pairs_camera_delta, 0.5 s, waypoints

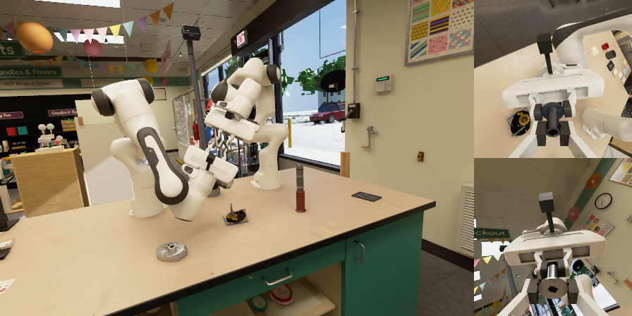R -68 -34 901, 42 -87 25, 90 43 -1, 31. L -53 -66 911, -43 86 -26, -90 -41 15, 15. Camera 1227, -7 -98 -18

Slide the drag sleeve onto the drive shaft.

R: position x=-1 y=-1 z=+1 grip=+15 | L: position x=+0 y=+0 z=+0 grip=-14
